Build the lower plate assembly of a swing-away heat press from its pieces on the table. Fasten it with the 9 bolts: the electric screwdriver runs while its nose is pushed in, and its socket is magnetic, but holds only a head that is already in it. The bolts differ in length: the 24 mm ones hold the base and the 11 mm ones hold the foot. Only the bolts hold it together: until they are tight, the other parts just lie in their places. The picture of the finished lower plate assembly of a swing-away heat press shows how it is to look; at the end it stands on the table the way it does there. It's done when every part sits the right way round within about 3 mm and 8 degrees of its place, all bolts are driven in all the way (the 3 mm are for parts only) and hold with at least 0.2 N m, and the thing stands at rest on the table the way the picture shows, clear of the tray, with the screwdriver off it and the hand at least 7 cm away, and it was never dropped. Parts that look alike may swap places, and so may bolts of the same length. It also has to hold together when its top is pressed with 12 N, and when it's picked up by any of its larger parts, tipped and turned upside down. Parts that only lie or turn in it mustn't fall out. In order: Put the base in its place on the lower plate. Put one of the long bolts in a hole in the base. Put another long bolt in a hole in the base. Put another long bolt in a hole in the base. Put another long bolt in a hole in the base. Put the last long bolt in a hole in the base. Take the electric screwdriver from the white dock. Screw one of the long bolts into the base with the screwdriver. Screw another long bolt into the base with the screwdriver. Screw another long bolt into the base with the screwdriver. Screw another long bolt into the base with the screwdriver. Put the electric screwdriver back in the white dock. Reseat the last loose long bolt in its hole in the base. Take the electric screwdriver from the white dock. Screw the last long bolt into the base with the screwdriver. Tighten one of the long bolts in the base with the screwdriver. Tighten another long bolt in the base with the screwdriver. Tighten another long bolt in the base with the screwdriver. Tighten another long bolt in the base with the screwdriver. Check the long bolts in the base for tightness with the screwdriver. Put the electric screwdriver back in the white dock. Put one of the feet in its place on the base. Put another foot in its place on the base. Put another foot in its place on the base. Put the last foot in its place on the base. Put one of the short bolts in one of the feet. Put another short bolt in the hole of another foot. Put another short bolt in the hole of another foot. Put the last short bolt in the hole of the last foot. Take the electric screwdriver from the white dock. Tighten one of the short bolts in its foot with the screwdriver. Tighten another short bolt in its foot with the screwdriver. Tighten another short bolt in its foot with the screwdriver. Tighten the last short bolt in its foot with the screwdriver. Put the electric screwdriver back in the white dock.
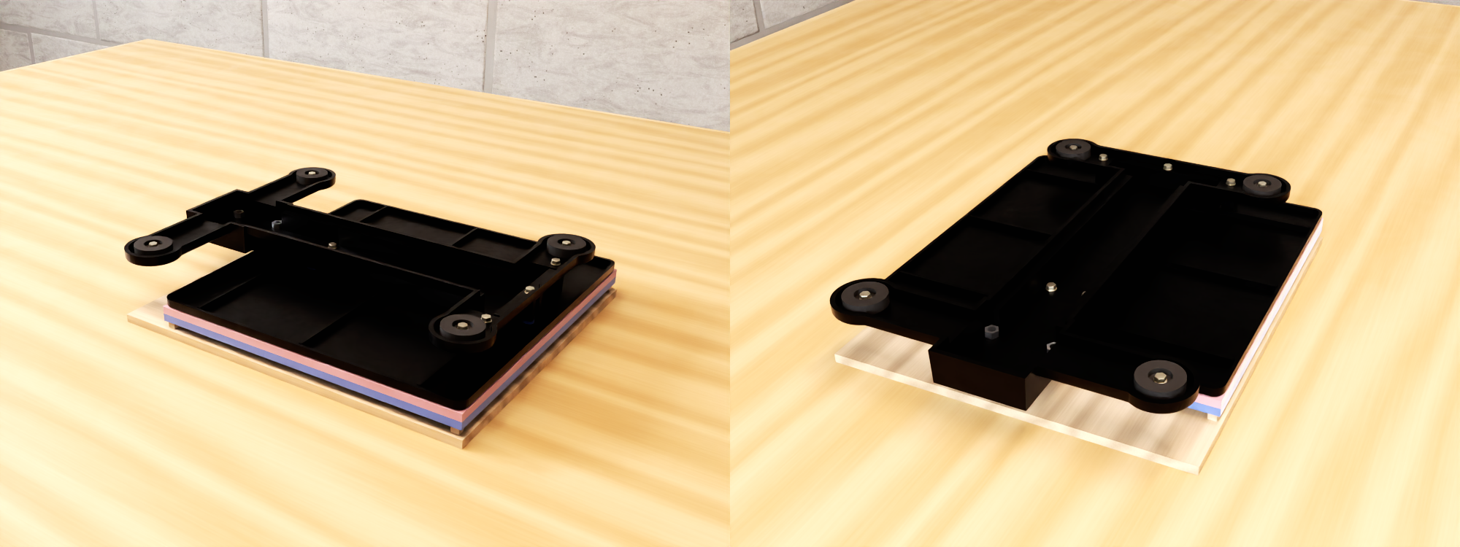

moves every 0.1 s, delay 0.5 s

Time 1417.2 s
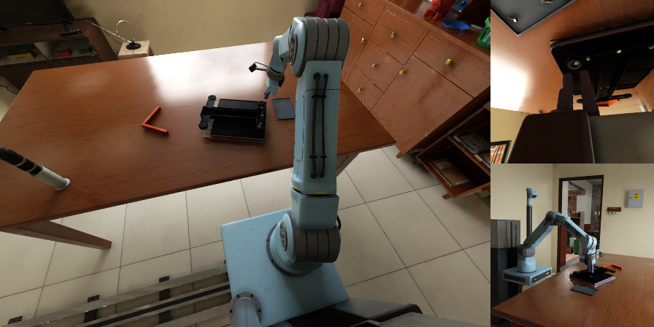C558 R523632422476597503490500401011e536547348

R500504497507529516500
R500504497508526514500e521489487
R502503498506519509500
R501502499504512505500
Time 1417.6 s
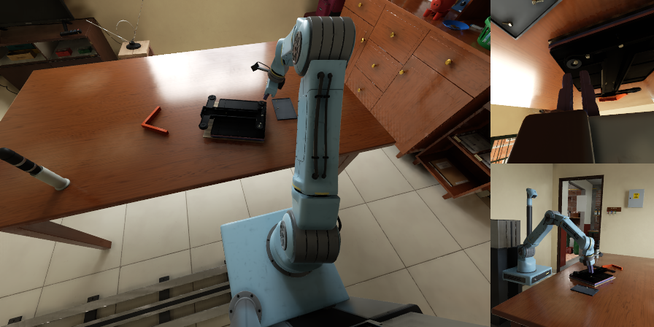C558 R522633422466593511470500405011e539545346

R499500500502505503500
hold
R500501500500500500500
hold
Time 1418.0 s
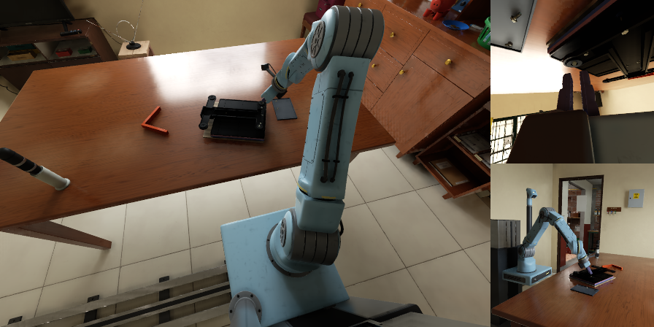C558 R522635421457584534437500422011e546540341

hold
hold
hold
hold
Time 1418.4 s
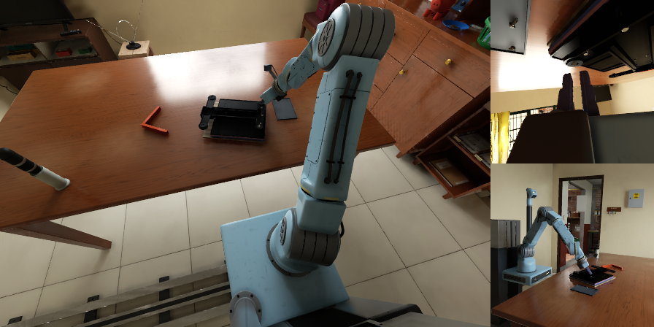C558 R522635421457582538434500425011e547540340

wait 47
R499502501501501501500
R497505502
R497508502
R496507503501501501500
R497505502
R498505502
R498504501
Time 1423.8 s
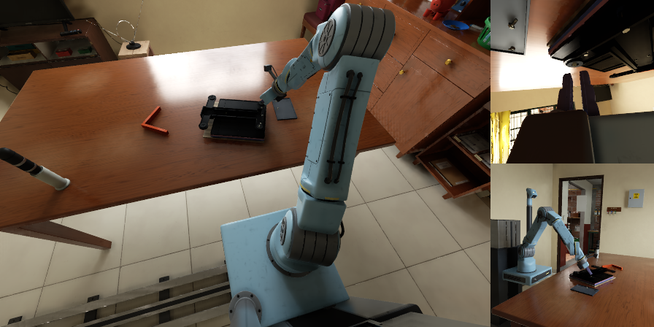C558 R521636421457581539433500426011e548541340

R499503501
hold
R500501501
hold
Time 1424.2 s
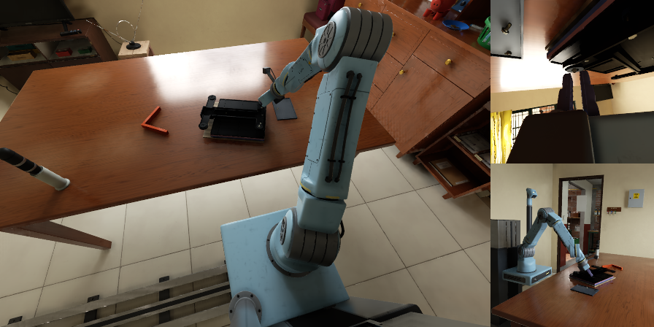C558 R520639422457581540432500426011e549542342

hold
hold
hold
hold
hold
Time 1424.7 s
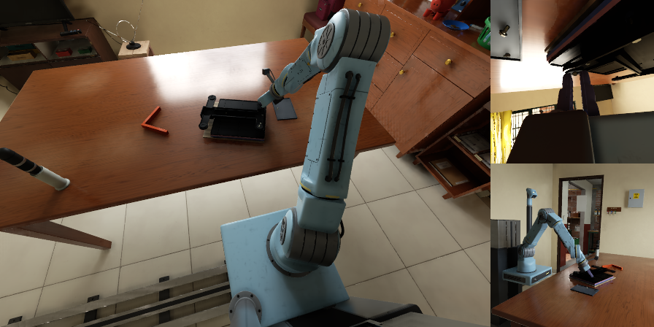C558 R520640423456581540432500426011e549543343

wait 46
R499500499
hold
R499500499
hold
hold
hold
hold
hold
hold
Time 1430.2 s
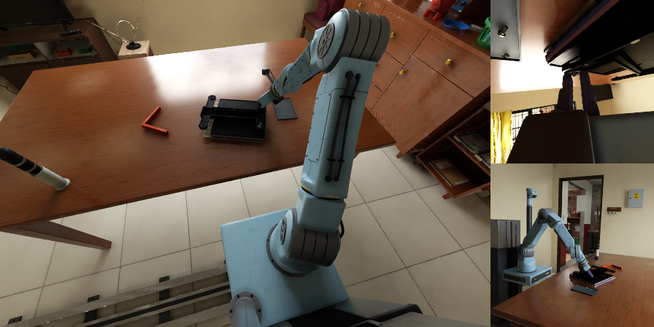C558 R519640422456581540432500426011e549543343

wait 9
R500500500500500500489
hold
hold
hold
hold
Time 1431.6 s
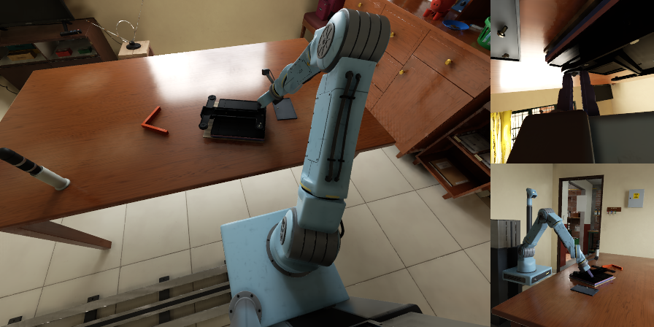C558 R519640422456581540432500426011e549543343

hold
hold
hold
hold
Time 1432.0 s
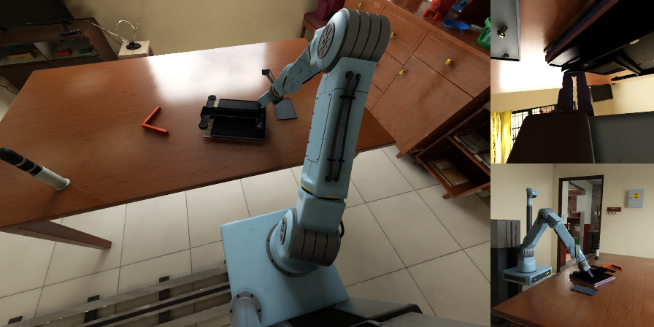C558 R519640422456581540432500426006e549543343

hold
hold
hold
hold
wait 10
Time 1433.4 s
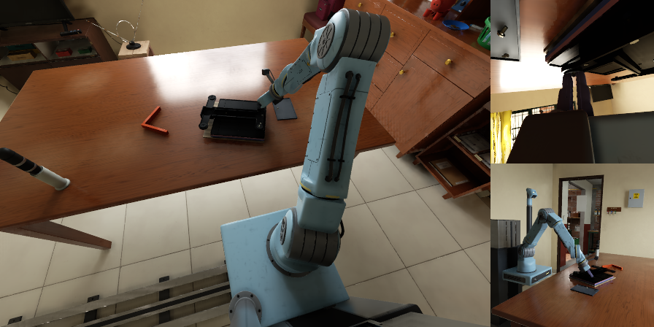C558 R519640422456581540432500426006e549543343

hold
hold
hold
hold
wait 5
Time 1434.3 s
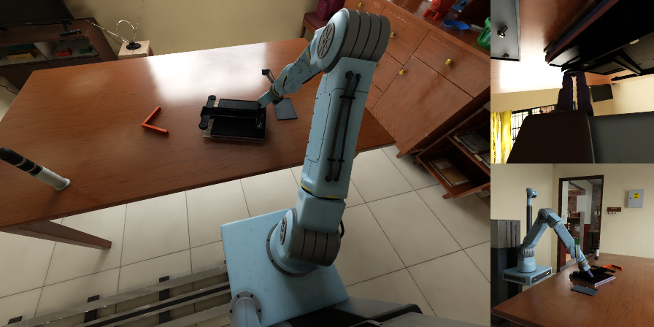C558 R519640422456581540432500426006e549543343

hold
hold
hold
hold
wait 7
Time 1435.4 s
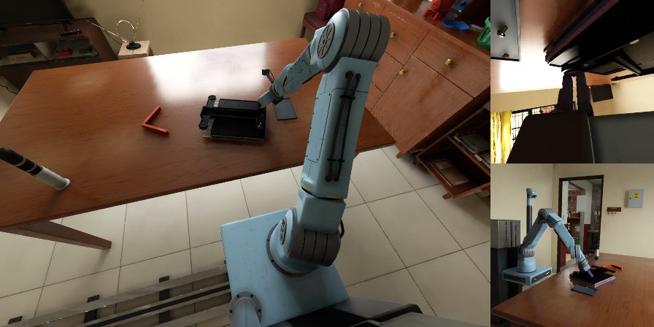C558 R519640422456581540432500426006e549543343

hold
hold
hold
hold
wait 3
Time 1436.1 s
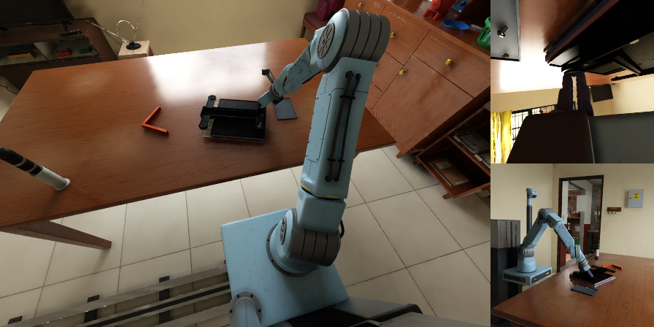C558 R519640422456581540432500426006e549543343

hold
hold
hold
hold
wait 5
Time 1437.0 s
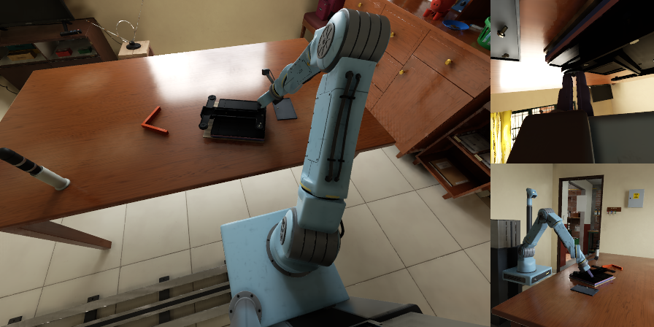C558 R519640422456581540432500426006e549543343

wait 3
R500499500
hold
R500498500
R500498500498500498500
R499498500496500495500
R499499501493500493500
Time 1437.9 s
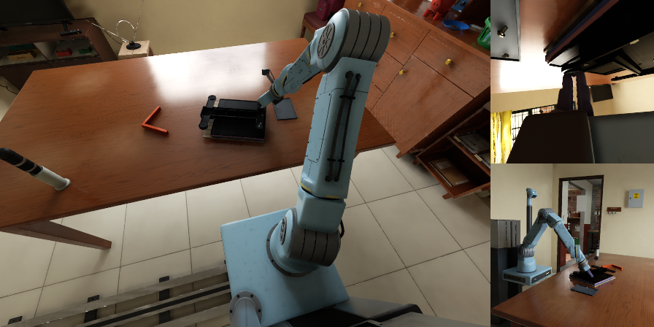C558 R520640422456581540432500426006e549543343

R499500501492500491500
R499501501491500490500
R499500500490500489500
R500499501490500488500
